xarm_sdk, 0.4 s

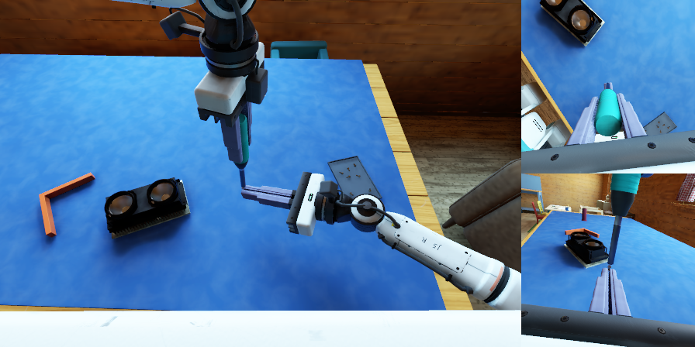R 436 28 89, 34 90 -27, 94 -35 0, 2. L 441 37 249, 0 0 -100, 94 -33 0, 33. Base. Head 0 56. Camera 141 0 605, 56 0 -83, 0 -100 0
right.set_servo_cartesian([436.3, 28.3, 88.6, -179.5, -74.2, 68.9])
right.set_gripper_position(11)
left.set_servo_cartesian([440.5, 36.8, 249.4, -179.9, -0.1, 70.6])
left.set_gripper_position(222)
base.move(0.0, 0.0, 0.0)
head.move(-0.1, 56.0)

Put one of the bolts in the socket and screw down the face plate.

right.set_servo_cartesian([436.1, 28.3, 88.7, -179.5, -74.2, 69.0])
right.set_gripper_position(3)
left.set_servo_cartesian([441.4, 38.8, 243.3, -179.9, -0.1, 70.6])
left.set_gripper_position(3)
base.move(0.0, 0.1, 0.0)
